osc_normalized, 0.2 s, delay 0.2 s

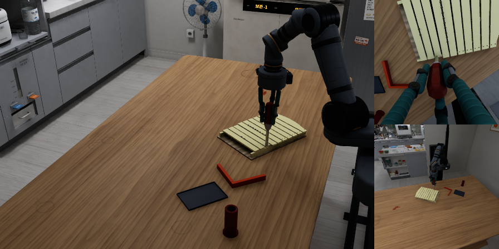R 481 -195 152, 1 0 -100, -6 -100 0, 32. Base. Camera 192 1249 945, 34 -80 -49, -92 -39 -2

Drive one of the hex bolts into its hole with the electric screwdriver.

[0.000, 0.000, 0.000, 0.000, 0.000, 0.000, 0.69, 0.000, 0.000, 0.000]
